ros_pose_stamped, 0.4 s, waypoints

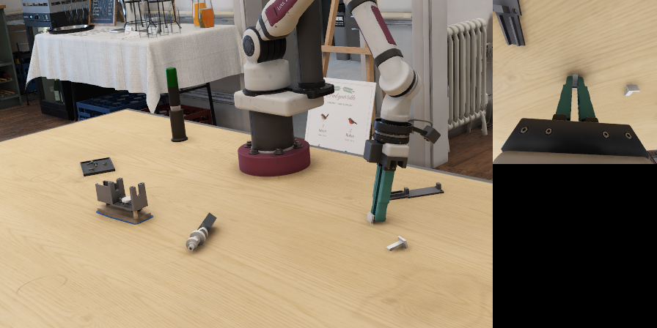R 126 405 14, 18 -10 -98, 50 87 0, 9. Camera 1064 1154 505, -62 -73 -30, -74 66 -9
pose: {position: {x: 0.1261, y: 0.4051, z: 0.0144}, orientation: {x: 0.257, y: 0.961, z: -0.025, w: 0.100}}
gripper: {position: 0.0090}

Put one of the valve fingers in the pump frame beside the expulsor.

pose: {position: {x: 0.1344, y: 0.4042, z: 0.0344}, orientation: {x: 0.261, y: 0.962, z: -0.027, w: 0.074}}
gripper: {position: 0.0004}
